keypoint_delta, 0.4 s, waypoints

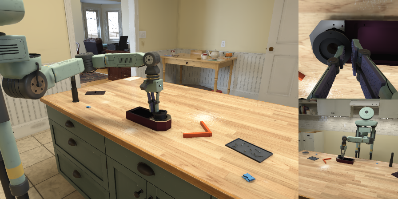R 26 372 965, 6 100 -5, -73 8 68, 12. Base. Camera 1222, 0 32 95, 100 1 0

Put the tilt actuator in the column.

R498504502492500507509499492
